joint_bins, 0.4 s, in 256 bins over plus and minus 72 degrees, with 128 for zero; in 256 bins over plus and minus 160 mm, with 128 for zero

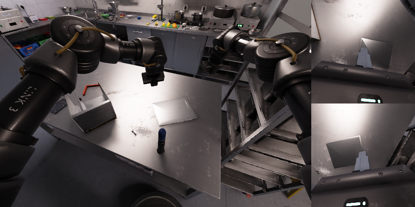R joints 102 16 -128 38 -55 28 -70, 777 -312 1055, 33 8 -94, 24 -97 0, 0. L joints 107 -7 -121 66 -61 -1 -1, 697 15 1055, 50 5 -87, 21 -98 6, 0. Torso joints 795. Base. Camera 130 -1 1491, 68 0 -73, -1 -100 0

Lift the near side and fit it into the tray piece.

127 128 130 126 127 127 126 0 127 128 129 127 127 127 127 0 109 128 128 128
